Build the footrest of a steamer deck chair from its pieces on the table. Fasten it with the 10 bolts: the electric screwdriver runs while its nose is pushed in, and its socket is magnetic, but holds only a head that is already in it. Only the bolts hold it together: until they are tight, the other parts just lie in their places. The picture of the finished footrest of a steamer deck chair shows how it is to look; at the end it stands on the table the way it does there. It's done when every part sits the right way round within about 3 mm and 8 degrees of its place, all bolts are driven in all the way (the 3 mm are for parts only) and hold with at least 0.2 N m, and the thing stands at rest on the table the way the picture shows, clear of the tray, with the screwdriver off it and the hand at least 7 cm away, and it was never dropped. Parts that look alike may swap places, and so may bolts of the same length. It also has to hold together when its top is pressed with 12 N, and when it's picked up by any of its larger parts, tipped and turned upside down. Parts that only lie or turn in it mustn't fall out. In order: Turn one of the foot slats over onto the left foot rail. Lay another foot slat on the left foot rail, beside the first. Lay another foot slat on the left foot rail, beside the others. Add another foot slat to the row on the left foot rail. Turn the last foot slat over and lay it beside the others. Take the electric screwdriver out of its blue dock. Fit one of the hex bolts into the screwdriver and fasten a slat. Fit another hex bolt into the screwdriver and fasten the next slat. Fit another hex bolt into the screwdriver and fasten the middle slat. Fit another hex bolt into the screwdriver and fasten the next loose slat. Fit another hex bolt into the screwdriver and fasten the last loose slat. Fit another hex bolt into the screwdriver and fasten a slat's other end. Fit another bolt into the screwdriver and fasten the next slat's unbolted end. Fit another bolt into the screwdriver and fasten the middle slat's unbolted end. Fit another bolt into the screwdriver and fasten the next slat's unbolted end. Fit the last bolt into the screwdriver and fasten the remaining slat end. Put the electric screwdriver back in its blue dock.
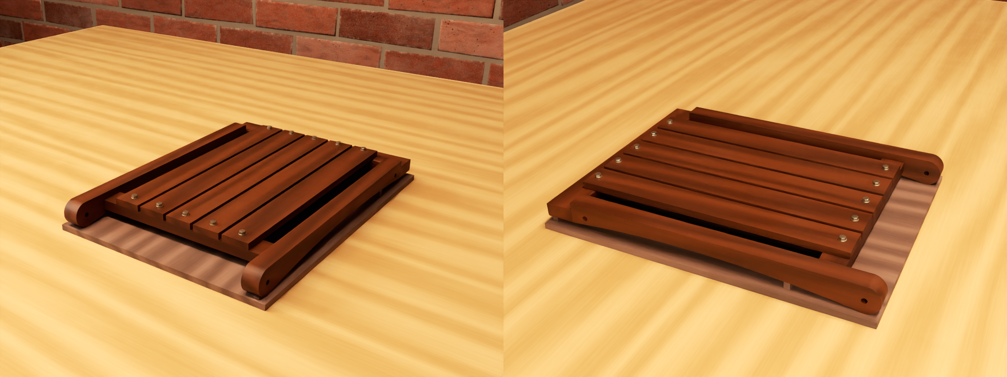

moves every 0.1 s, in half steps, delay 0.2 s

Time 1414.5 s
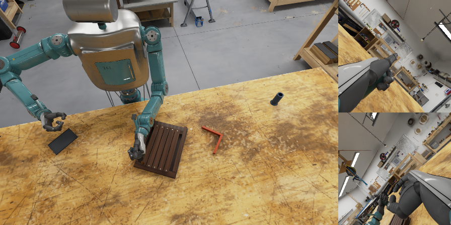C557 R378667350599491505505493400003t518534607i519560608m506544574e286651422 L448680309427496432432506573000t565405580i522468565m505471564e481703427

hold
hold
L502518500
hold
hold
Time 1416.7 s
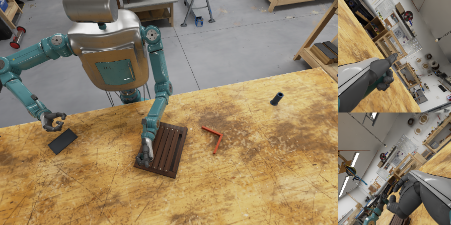C557 R378667350599491505505493400003t518534607i519560608m506544574e286651422 L460680300429490431434477571000t565405580i522468565m505471564e490695420

L511492492
hold
L500492500500500500500
hold
hold
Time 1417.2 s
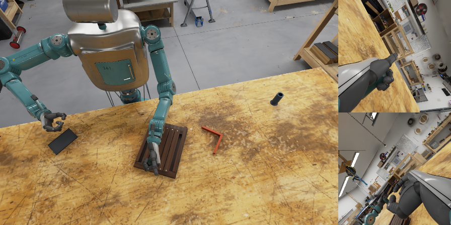C557 R378667350599491505505493400003t518534607i519560608m506544574e286651422 L465681296430488430437466570000t565405580i522468565m505471564e492692418

hold
hold
hold
hold
L500500500502500500500
hold
hold
L500498500
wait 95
L500496500
L502488498
L510478500500498498500e511494498
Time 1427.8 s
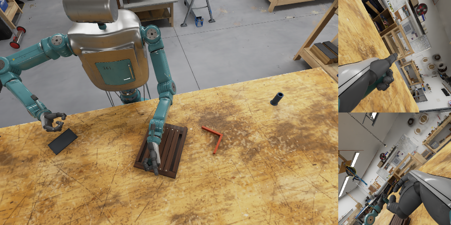C557 R378667350599491505505493400003t518534607i519560608m506544574e286651422 L465680296430487430437466570000t565405580i522468565m505471564e492692418

L520468503501494496500
L530462513499490494500
L540458525498486489500
L553458537496480485500
L561460547497474483500
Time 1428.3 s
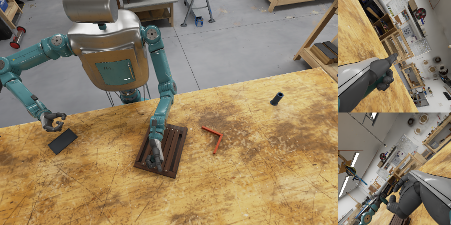C557 R378667350599491505505493400003t518534607i519560608m506544574e286651422 L472672299434489426431470566000t565405580i522468565m505471564e494693419

L565460551495472483500
L565462551495472483500e501522531
L561466549497474483500
L554470543496476485500
L541476531496482489500
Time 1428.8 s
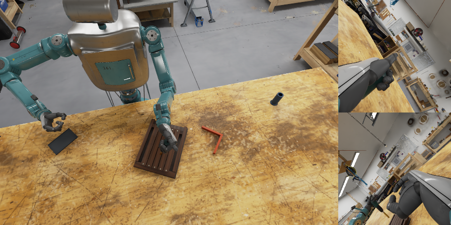C557 R378667350599491505505493400003t518534607i519560608m506544574e286651422 L490663311452494412414484548000t565405580i522468565m505471564e494700427

L525486518499488492500e505506509
L513492510501494496500
L503498505500498498500
hold
hold
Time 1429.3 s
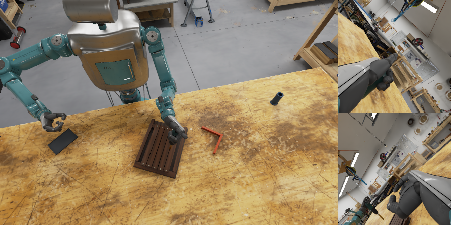C557 R378667350599491505505493400003t518534607i519560608m506544574e286651422 L497659316461495408408491539000t565405580i522468565m505471564e495701429

hold
L500498500
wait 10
B501505503
B501513507
B502522512
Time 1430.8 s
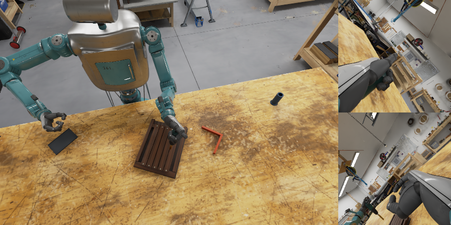C557 R379667350599491505505493400003t518534607i519560608m506544574e287651421 L497659316461494408408491539000t565405580i522468565m505471564e495701430

B503531517
B504539521
B505547525
B505553528
B505558531
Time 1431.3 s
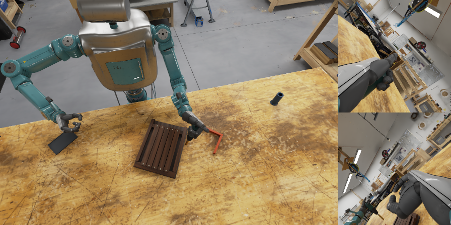C557 R406667349599491512512493401003t518534607i519560608m506544574e309651414 L527659323468495406406491533000t565405580i522468565m505471564e517701437

B505563534
B505566536
B506568537
B506568537
B506568537
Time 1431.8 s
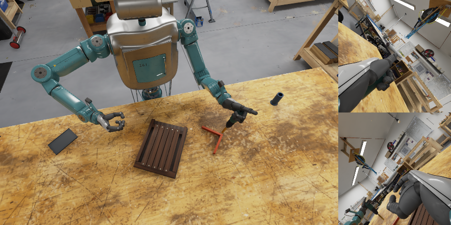C557 R458667353596491525525493403003t518534607i519560608m506544574e353651405 L581659343480494402402491520000t565405580i522468565m505471564e557701454

B505566536
B505564535
B505560532
B505554529
B504547526
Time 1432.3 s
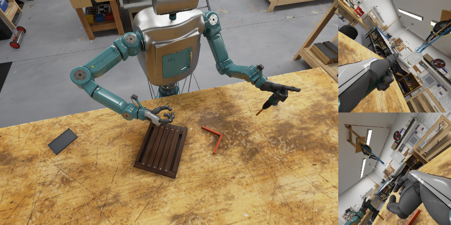C557 R511667364592491538537493407003t518534607i519560608m506544574e400651401 L634659371493494400401491507000t565405580i522468565m505471564e595701478

B504540523
B503533518
B503525513
B502516508
B501506504
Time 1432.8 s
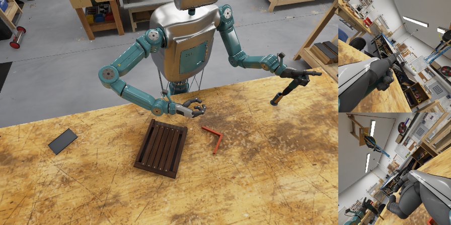C557 R541667374589491545545493411003t518534607i519560608m506544574e427651402 L663659390501494400400491499000t565405580i522468565m505471564e615701493

hold
hold
hold
hold
hold
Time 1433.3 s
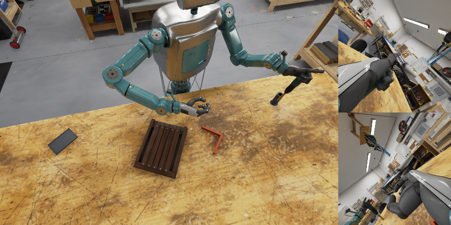C557 R543667374589491546545493411003t518534607i519560608m506544574e429651402 L665659392502494400400491498000t565405580i522468565m505471564e616701495

hold
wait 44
L503496507502498498500
L506490513503494496500
L514484529503490494500
L521480542502486490500
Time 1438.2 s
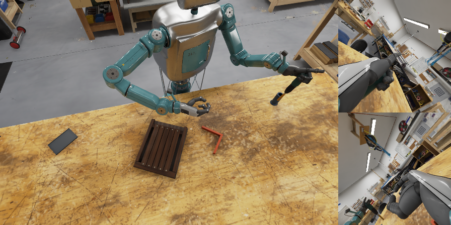C557 R543667374589491546545493411003t518534607i519560608m506544574e429651402 L666659393503495400400492497000t565405580i522468565m505471564e617702495

L528480551502482488500
L526484551504480488500
L521492542504482488500
L515498531501488492500
L509504518501494496500
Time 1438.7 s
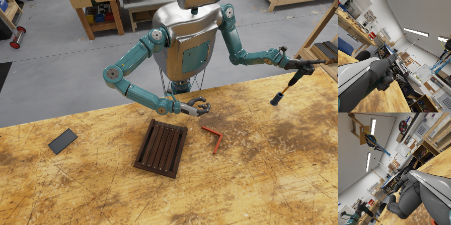C557 R543667374589491546545493411003t518534607i519560608m506544574e429651402 L672655404517495402402501483000t565405580i522468565m505471564e615704499

L503506507e501502508
hold
hold
L500500500
hold
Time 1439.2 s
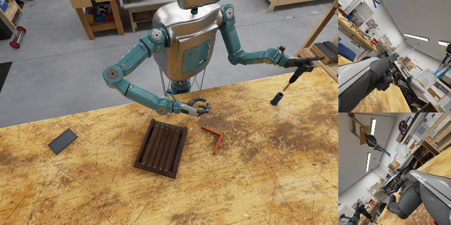C557 R543667374589491546545493411003t518534607i519560608m506544574e429651402 L674656407521494402402504479000t565405580i522468565m505471564e615705500

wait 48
L500506500
L500518498
L500536498
L500552500e479516515
L500560502e488514526
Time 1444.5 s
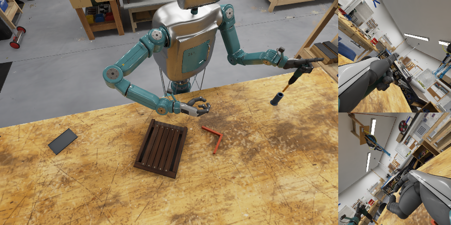C557 R543667374589491546545493411003t518534607i519560608m506544574e429651402 L674660407521494402402504479000t565405580i522468565m505471564e613706501

L500560502e492512527
L498558500
L496556499e484510514
L498548500e495506517
L502540500
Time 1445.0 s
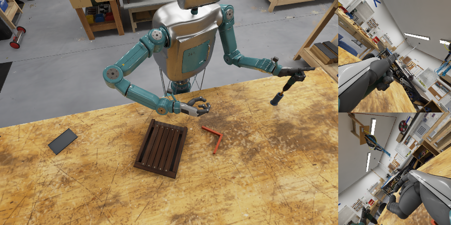C557 R543667374589491546545493411003t518534607i519560608m506544574e429651402 L674676407521494402402504479000t565405580i522468565m505471564e608710506

L502524500
hold
L498500500
hold
hold
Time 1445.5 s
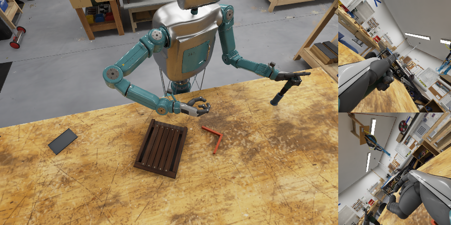C557 R543667374589491546545493411003t518534607i519560608m506544574e429651402 L674682407521494402402504479000t565405580i522468565m505471564e606711508

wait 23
L500500500
L500502500e506498503
L500506500
L500510500
L500512500
L500510500
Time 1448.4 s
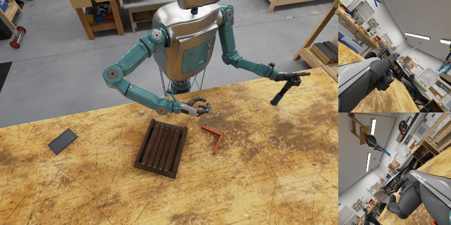C557 R543667374589491546545493411003t518534607i519560608m506544574e429651402 L674683407521494402402504479000t565405580i522468565m505471564e606711508

L500508500
L500508500
L500510500
L500508500
L500498500
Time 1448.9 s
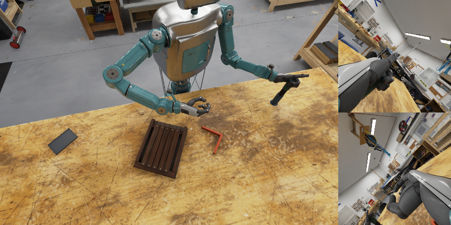C557 R543667374589491546545493411003t518534607i519560608m506544574e429651402 L674686407521494402402504479000t565405580i522468565m505471564e604711507

hold
hold
hold
hold
hold
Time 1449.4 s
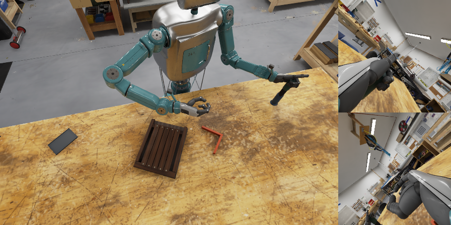C557 R543667374589491546545493411003t518534607i519560608m506544574e429651402 L674686407521495402402504479000t565405580i522468565m505471564e604711507

hold
L500500500500500500500i500498496m500497494
Li500492514m500491515
Li500473533m500472537
Li501455535m500452542
Lm500453528
Li501480508m500473511
